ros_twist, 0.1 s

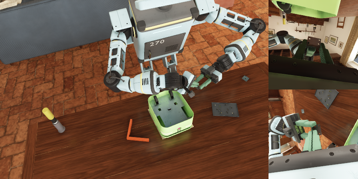R 456 56 1003, -21 73 -65, 31 -58 -76, 1. L 450 75 988, 38 -91 -16, 92 37 9, 36. Base. Camera 1095 -323 1862, -64 5 -77, 23 97 -13

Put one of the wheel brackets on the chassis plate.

right_twist: {linear: {x: 0.000, y: 0.000, z: 0.000}, angular: {x: 0.00, y: 0.00, z: 0.00}}
right_gripper: {position: 0.000}
left_twist: {linear: {x: 0.000, y: 0.000, z: 0.000}, angular: {x: 0.00, y: 0.00, z: 0.00}}
left_gripper: {position: 0.051}
cmd_vel: {linear: {x: 0.000, y: 0.000}, angular: {z: 0.00}}
